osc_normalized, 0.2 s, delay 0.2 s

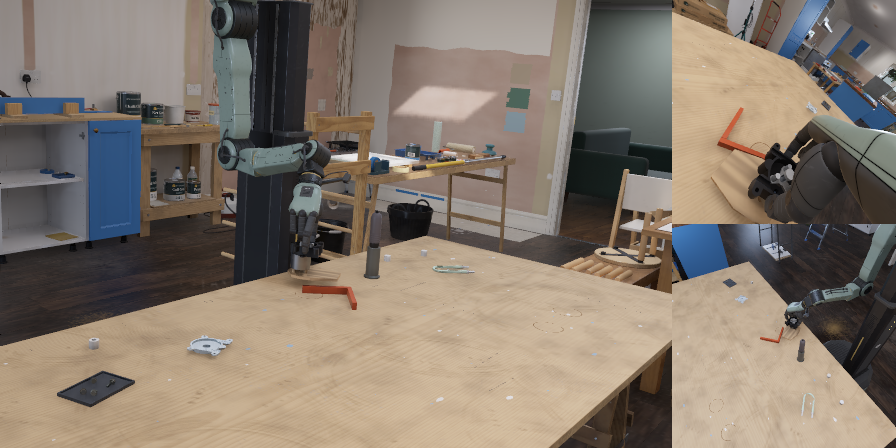R 197 453 117, 0 1 -100, 87 49 0, 40, tips 19 16 149, 19 97 150, 8 55 75, -13 52 68. Base. Camera 1678 1704 615, -77 -60 -22, -63 78 7

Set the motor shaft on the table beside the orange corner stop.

[0.007, 0.001, -0.059, 0.000, 0.000, 0.000, 0.57, 0.000, 0.000, 0.000, 0.000, 0.000, 0.000, 0.000, 0.000, 0.000, 0.000, 0.000, 0.000, 0.000, 0.000, 0.000]
